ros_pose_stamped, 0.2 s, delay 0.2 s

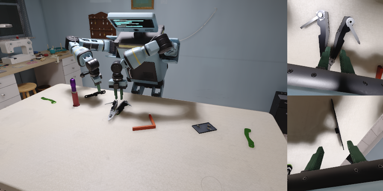R 393 -232 87, -34 -13 -93, -59 -74 32, 60. L 513 6 88, -1 0 -100, -16 99 0, 25. Base. Camera 1523 535 601, -86 -30 -40, -33 94 0
right_pose: {position: {x: 0.3931, y: -0.2316, z: 0.0873}, orientation: {x: 0.921, y: -0.342, z: -0.141, w: 0.124}}
right_gripper: {position: 0.0602}
left_pose: {position: {x: 0.5128, y: 0.0061, z: 0.0878}, orientation: {x: 0.078, y: -0.997, z: -0.001, w: 0.003}}
left_gripper: {position: 0.0248}
base: {forward: 0.0000, left: 0.0000, turn_left: 0.000}

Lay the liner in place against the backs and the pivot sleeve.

right_pose: {position: {x: 0.3906, y: -0.2344, z: 0.0722}, orientation: {x: 0.921, y: -0.339, z: -0.142, w: 0.127}}
left_pose: {position: {x: 0.5126, y: 0.0060, z: 0.0878}, orientation: {x: 0.078, y: -0.997, z: -0.001, w: 0.003}}
base: {forward: 0.0000, left: -0.0003, turn_left: 0.000}
